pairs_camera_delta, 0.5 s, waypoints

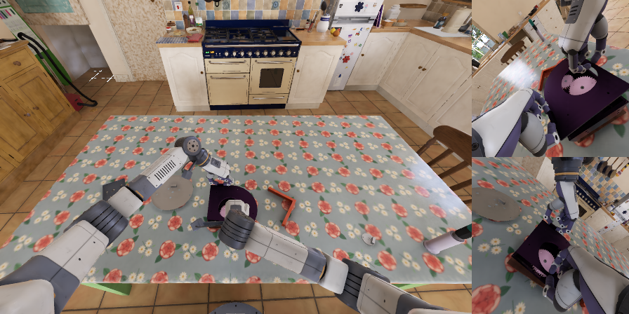R -14 229 645, -1 69 73, 1 -73 69, 0, tips 18 38 106, 18 57 108, 7 44 66, -10 42 59, -22 41 54. L -62 115 747, 0 69 73, -100 -6 5, 7, tips 17 -32 107, 18 -64 107, 6 -45 62, -10 -44 56, -22 -42 51. Base. Camera 1488, 0 -68 -73

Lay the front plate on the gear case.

R: position x=-2 y=+13 z=+11 rotation rx=+0.0 ry=+1.3 rz=+0.5 thumb thumb_x=+1 thumb_y=+2 thumb_z=-1 index index_x=+1 index_y=-5 index_z=-3 middle middle_x=+0 middle_y=+0 middle_z=-1 ring ring_x=+0 ring_y=+0 ring_z=-1 little little_x=+0 little_y=+0 little_z=-1 | L: position x=+0 y=+12 z=+9 rotation rx=+0.1 ry=+0.9 rz=+0.9 grip=-7 thumb thumb_x=+1 thumb_y=-15 thumb_z=-9 index index_x=+3 index_y=+16 index_z=-10 middle middle_x=+0 middle_y=+0 middle_z=+0 ring ring_x=+0 ring_y=+0 ring_z=+1 little little_x=+0 little_y=+1 little_z=+1 | base forward=+0 left=+0 turn_left=+0.0
